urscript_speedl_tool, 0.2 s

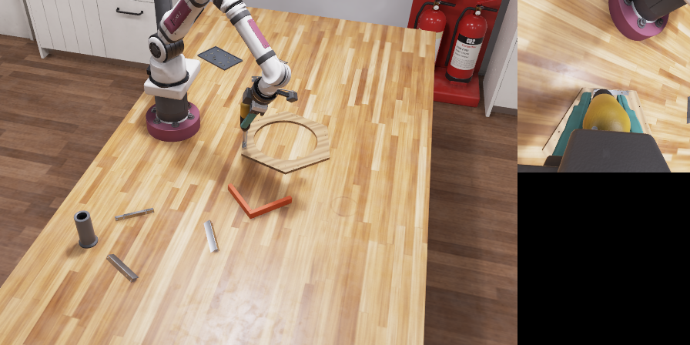R -18 951 1302, -32 85 41, 5 -42 91, 31. Camera 1107, 1 66 75, 100 -2 0

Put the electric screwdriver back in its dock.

speedl(in_tool([0.010, -0.005, -0.010, 0.00, 0.00, 0.00]), a=5)
rq_move(188)
